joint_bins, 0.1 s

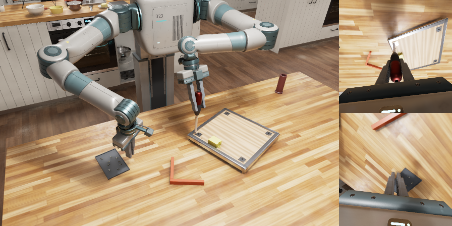R joints 83 54 -102 92 -84 83 2, 554 -380 65, -25 3 -97, 56 -81 -17, 7. L joints 87 7 -91 112 -113 98 -66, 539 -58 192, 35 6 -93, -17 99 0, 32. Torso joints 706. Camera 1320 -555 820, -74 34 -58, 42 91 0

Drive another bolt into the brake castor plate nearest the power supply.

128 131 127 125 124 130 135 17 128 128 128 127 128 128 128 44 128
